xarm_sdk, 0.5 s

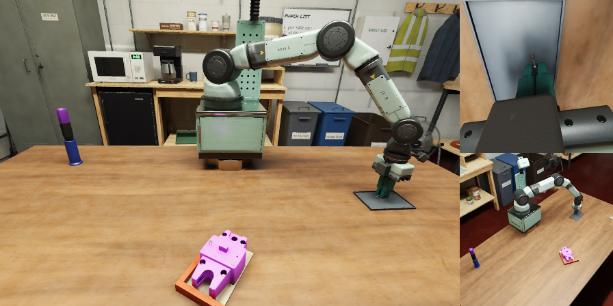R 276 494 775, -1 0 -100, -98 -21 1, 6. Camera 877 -56 1187, -91 6 -41, 5 100 3
arm.set_servo_cartesian([276.4, 493.8, 775.2, 179.6, 0.2, -77.7])
arm.set_gripper_position(55)

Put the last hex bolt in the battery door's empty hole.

arm.set_servo_cartesian([301.9, 446.4, 819.3, 179.6, 6.0, -62.6])
arm.set_gripper_position(3)
